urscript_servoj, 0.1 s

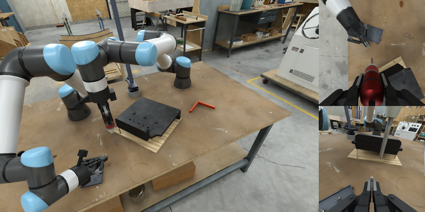R joints -18 39 86 64 59 9, 577 -316 86, -55 72 -42, 76 64 12, 2. L joints 44 48 30 79 89 -42, 541 -237 288, -1 -1 -100, -100 -7 1, 37. Camera 1076 -218 724, -72 29 -63, 41 91 -5
servoj([-0.3143, 0.6736, 1.4984, 1.1209, 1.0277, 0.1582]) # right
rq_move(248) # right
servoj([0.7698, 0.8391, 0.5254, 1.3756, 1.5594, -0.7356]) # left
rq_move(144) # left

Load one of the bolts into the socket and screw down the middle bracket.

servoj([-0.3352, 0.7173, 1.4825, 1.0178, 0.9502, 0.1731]) # right
rq_move(249) # right
servoj([0.7699, 0.8400, 0.5207, 1.3714, 1.5598, -0.7354]) # left
rq_move(174) # left
